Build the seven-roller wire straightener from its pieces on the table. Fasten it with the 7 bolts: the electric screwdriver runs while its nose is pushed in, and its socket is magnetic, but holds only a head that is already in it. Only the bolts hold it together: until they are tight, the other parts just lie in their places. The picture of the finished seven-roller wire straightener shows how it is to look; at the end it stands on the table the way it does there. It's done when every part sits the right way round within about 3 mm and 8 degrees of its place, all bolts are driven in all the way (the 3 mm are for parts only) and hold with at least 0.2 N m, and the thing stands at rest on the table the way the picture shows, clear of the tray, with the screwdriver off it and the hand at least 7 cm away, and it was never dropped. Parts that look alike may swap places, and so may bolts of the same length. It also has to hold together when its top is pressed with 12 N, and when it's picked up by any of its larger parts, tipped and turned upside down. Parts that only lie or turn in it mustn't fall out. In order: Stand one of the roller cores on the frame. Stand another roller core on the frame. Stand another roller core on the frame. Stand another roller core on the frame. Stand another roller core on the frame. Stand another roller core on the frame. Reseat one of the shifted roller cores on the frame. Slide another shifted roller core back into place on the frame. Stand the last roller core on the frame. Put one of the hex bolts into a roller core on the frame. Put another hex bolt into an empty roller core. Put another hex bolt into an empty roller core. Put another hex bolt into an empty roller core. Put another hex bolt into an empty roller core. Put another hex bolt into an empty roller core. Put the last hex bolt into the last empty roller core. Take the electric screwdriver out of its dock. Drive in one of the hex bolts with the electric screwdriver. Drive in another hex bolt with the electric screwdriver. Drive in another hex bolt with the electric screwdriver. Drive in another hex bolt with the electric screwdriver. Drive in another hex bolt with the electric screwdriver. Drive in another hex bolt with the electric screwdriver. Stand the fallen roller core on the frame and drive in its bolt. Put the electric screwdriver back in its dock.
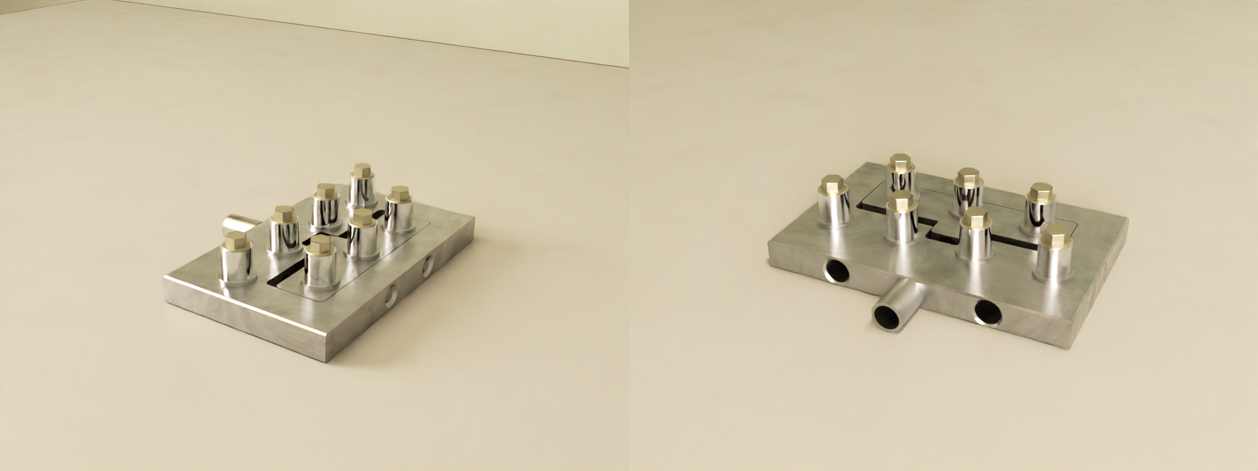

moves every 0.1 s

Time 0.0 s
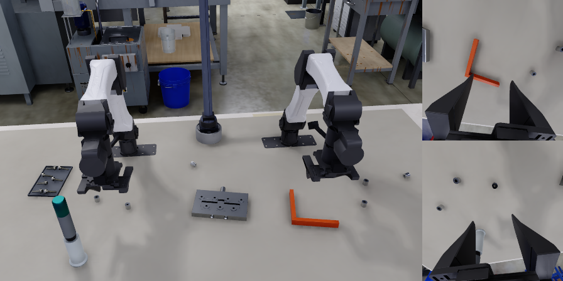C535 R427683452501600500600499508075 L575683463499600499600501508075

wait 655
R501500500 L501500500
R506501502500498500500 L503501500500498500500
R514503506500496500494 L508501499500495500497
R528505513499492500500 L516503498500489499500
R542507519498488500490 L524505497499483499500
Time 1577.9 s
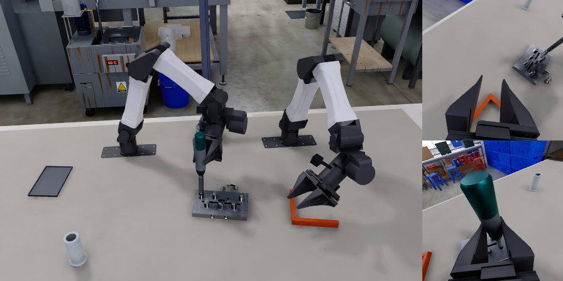C535 R487672462469540414405487528030 L551686440432564465455500589040

R500530505
hold
hold
hold
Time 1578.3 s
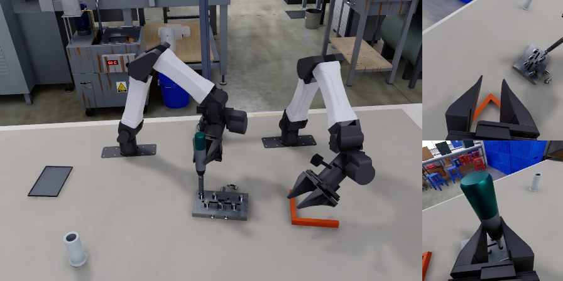C535 R487672462469540414405487528030 L551686440432564465455500589040

hold
hold
hold
hold
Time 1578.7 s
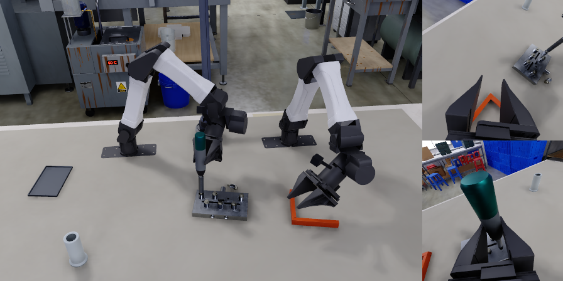C535 R487672462469540414405487528030 L551686440432564465455500589040

hold
hold
hold
hold
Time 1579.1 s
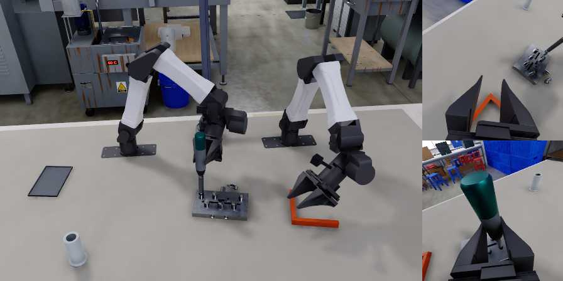C535 R487672462469540414405487528030 L551686440432564465455500589040

hold
hold
hold
hold
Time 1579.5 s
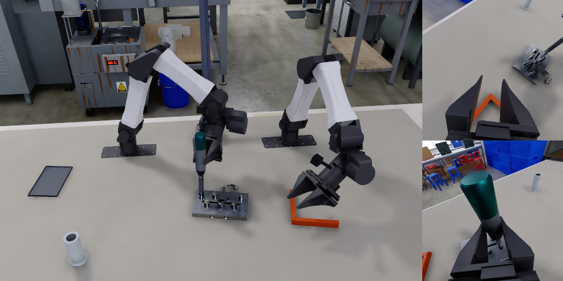C535 R487672462469540414405487528030 L551686440432564465455500589040

hold
hold
hold
hold
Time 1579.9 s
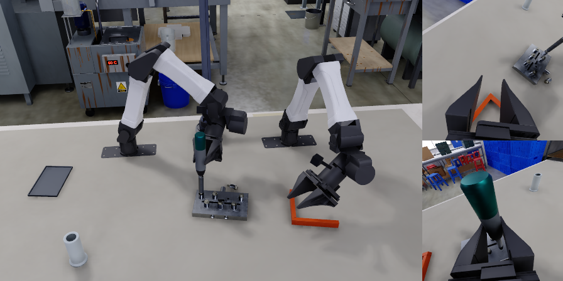C535 R487672462469540414405487528030 L551686440432564465455500589040

hold
hold
hold
hold
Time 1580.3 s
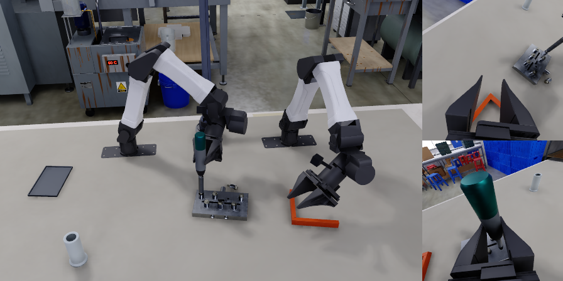C535 R487672462469540414405487528030 L551686440432564465455500589040

hold
hold
hold
hold
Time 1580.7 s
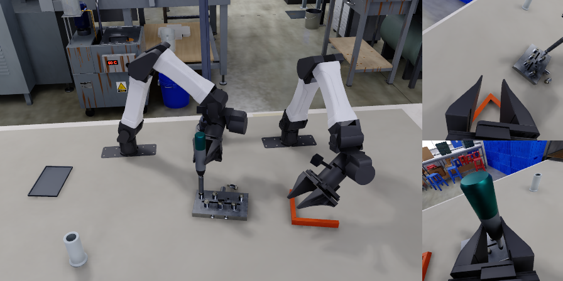C535 R487672462469540414405487528030 L551686440432564465455500589040

hold
hold
hold
hold
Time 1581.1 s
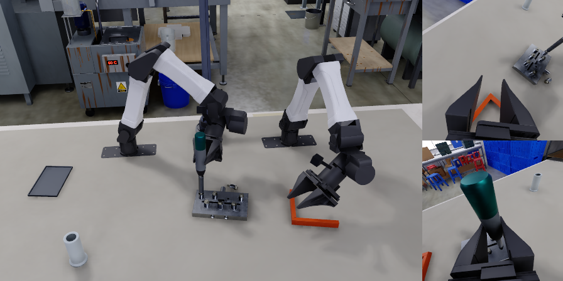C535 R487672462469540414405487528030 L551686440432564465455500589040

hold
hold
hold
hold
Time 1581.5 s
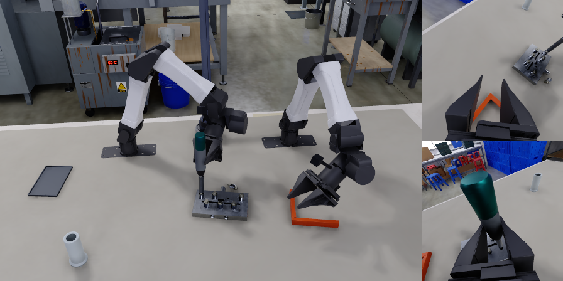C535 R487672462469540414405487528030 L551686440432564465455500589040

hold
hold
hold
hold
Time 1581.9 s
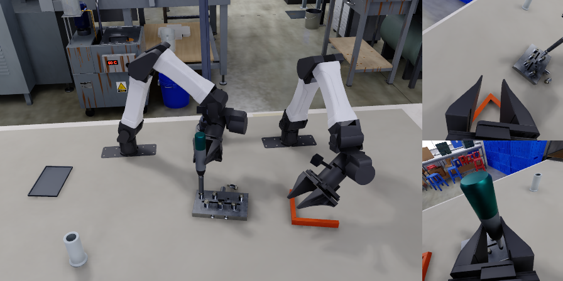C535 R487672462469540413405487528030 L551686440432564465455500589040

hold
hold
hold
hold
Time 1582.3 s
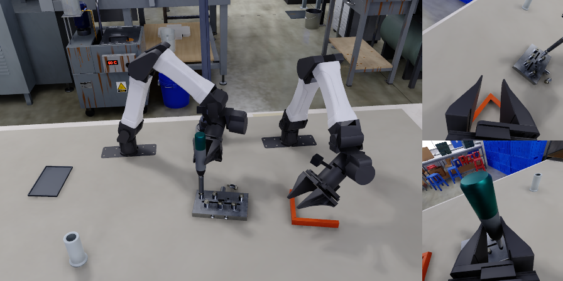C535 R487672462469540413405487528030 L551686440432564465455500589040

hold
hold
hold
hold
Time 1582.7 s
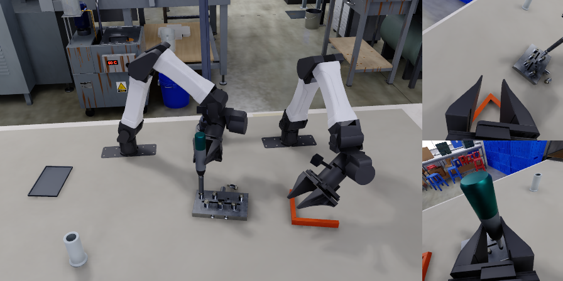C535 R487672462469540414405487528030 L551686440432564465455500589040

hold
hold
hold
hold
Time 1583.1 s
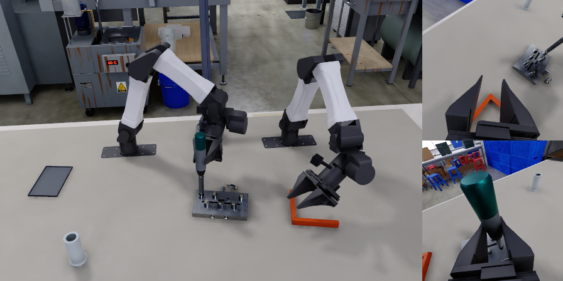C535 R487672462469540413405487528030 L551686440432564465455500589040

hold
hold
hold
hold
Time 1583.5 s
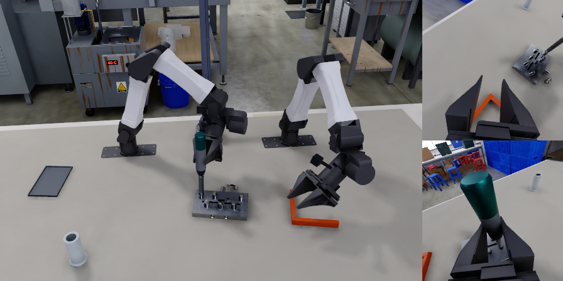C535 R487672462469540413405487528030 L551686440432564465455500589040

R500529505
R499527505514500498500
R499524504513500498500
R498519504511500497500
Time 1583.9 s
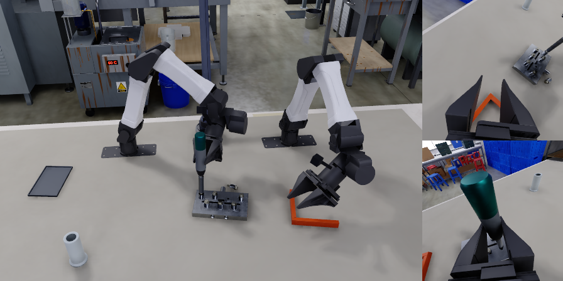C535 R487672462469540413405487528030 L551686440432564465455500589040

R498514503509500497500
R497509503507500497500
R497505502505500497500
R497501502503500498500
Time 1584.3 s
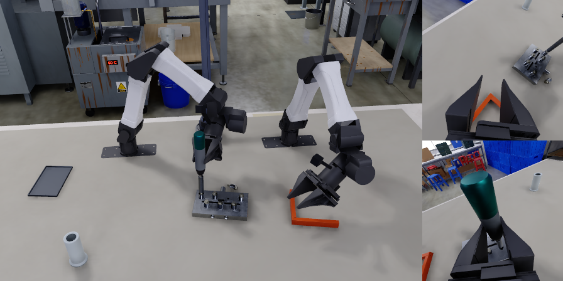C535 R487671462470540413405489528030 L551686440432564465455500589040

R497498501502500498500
R497494501500500498500
R496490501498500498500
R496487500496501499500
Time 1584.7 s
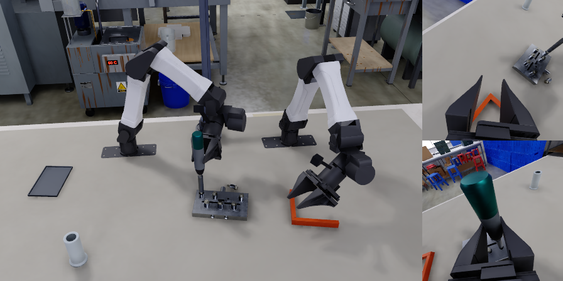C535 R486671463472541414404492528030 L551686440432564465455500589040

R496485500495501500500
R496485500494501501500
hold
hold
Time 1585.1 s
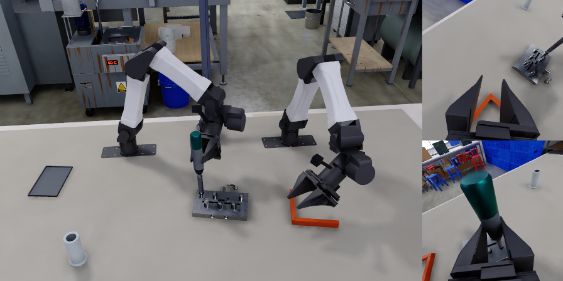C535 R486670463472542414404493528030 L551686440432564465455500589040

R498486499
hold
hold
hold
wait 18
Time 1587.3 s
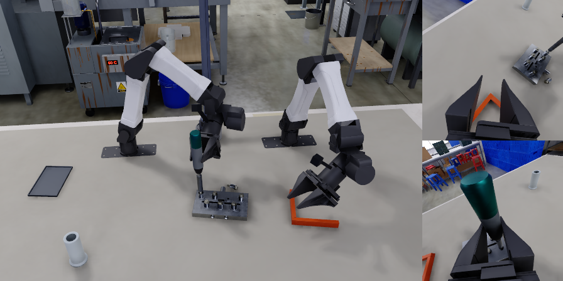C535 R486670463471541414404493528030 L551686440432564465455500589040

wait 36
R499489499
R500490499
R501491500
R501493500496500501500
R501496500497500501500
R501499500499500501500
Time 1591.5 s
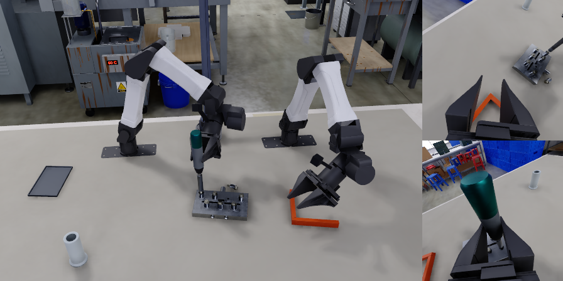C535 R486670463472542414404493528030 L551686440432564465455500589040

R501502500500500501500
R502505501501499502500
R502507501503499502500
R502509501504499502500
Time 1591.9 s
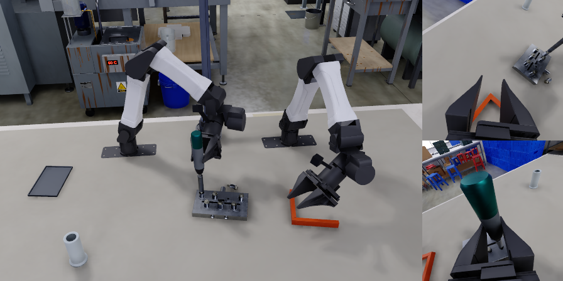C535 R486671463471542414404492528030 L551686440432564465455500589040

R502512501505499502500
R502514502506499502500
R502517502507499502500
R502519503509499501500
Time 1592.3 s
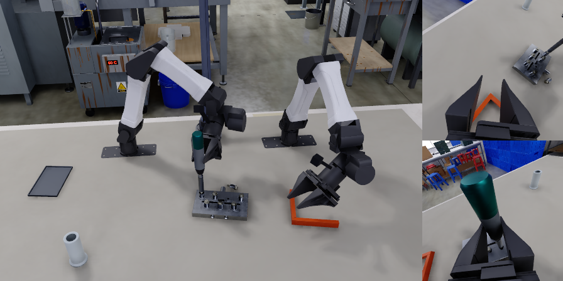C535 R487671463471541414404491528030 L551686440432564465455500589040

R502521503510499501500
R502524504511499501500
R502525504512499500500
R502525504
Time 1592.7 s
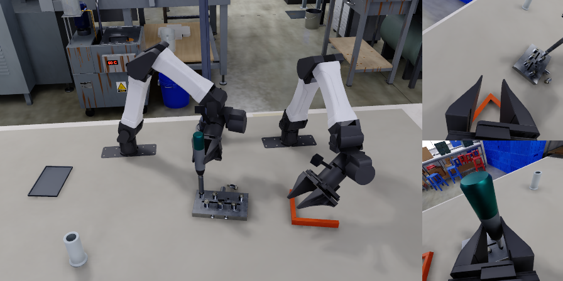C535 R487672463470541414405490528030 L551686440432564465455500589040

hold
R502524504
hold
hold
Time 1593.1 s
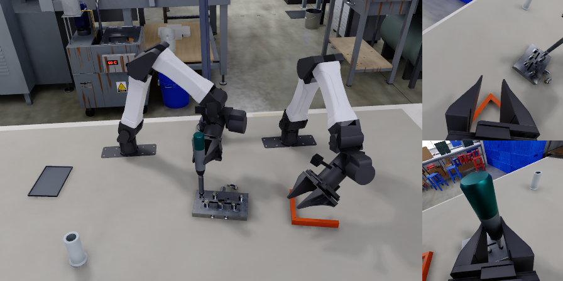C535 R487672463470541414405489528030 L551686440432564465455500589040

R502524505
hold
R501524505
hold
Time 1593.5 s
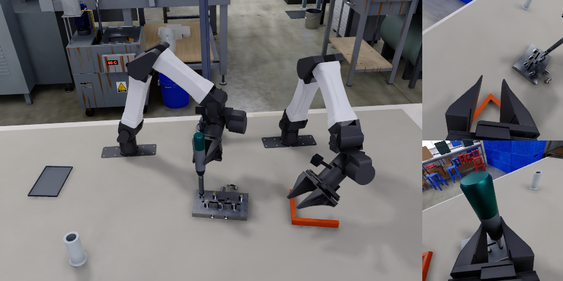C535 R487673463470541414405489528030 L551686440432564465455500589040

R501524504
R501524504
R501524504513499499500
R501524505
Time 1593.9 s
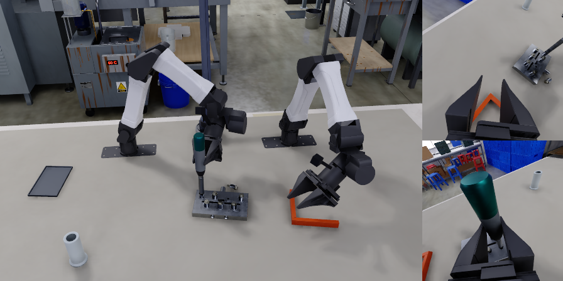C535 R487673463470541414405489528030 L551686440432564465455500589040

R501524505
hold
R501525505
hold
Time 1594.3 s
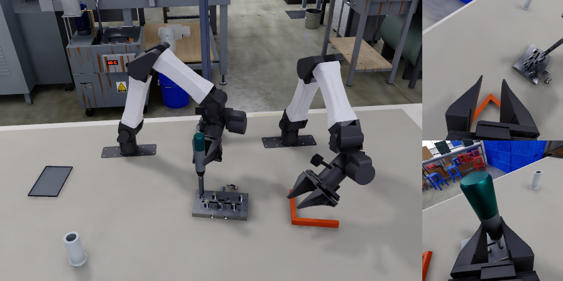C535 R487673463470541414405489528030 L551686440432564465455500589040

hold
hold
hold
R501525505
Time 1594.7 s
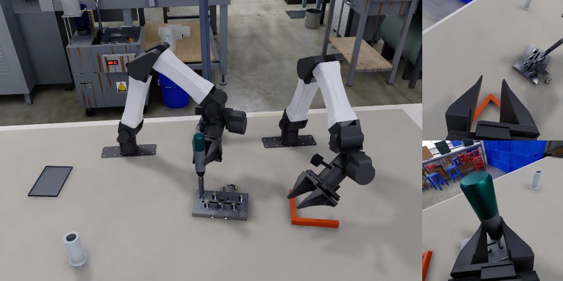C535 R487673463470541414405489528030 L551686440432564465455500589040

hold
hold
hold
hold
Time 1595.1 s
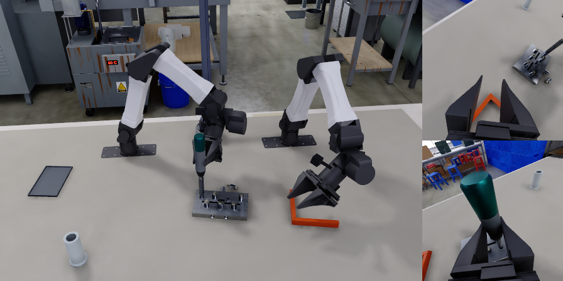C535 R487674463470541414404489527030 L551686440432564465455500589040

hold
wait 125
R500522505512500499500 L500498500
R500520504511500499500 L500495500
R500517504509500499500 L499491501499502500500
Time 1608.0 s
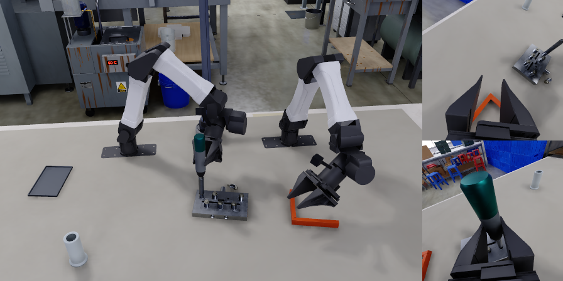C535 R487674463470541414404488527030 L551686440432564465455500589040

R500513503508500499500 L497489502497504499500
R500509502506500499500 L494490505494508497500
R499505501504500499500 L491493507491513495500
R499502501502500500500 L488497510488518494500
